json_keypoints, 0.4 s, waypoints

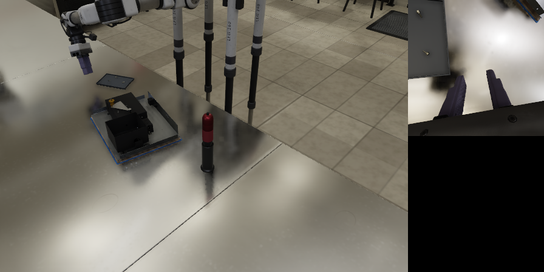R 580 -300 85, 19 41 -89, 83 41 36, 32. Base. Camera 1401 910 856, -63 -44 -64, -58 82 0
{"arm": {"points": [557.7, -348.5, 191.8, 558.4, -310.4, 75.1, 602.1, -288.7, 94.2]}, "base": [0.0, 0.0, 0.000]}

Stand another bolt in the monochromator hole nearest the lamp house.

{"arm": {"points": [501.2, -377.4, 135.5, 478.2, -293.3, 49.1, 528.9, -285.3, 59.3]}, "base": [0.0, 0.2, 0.000]}
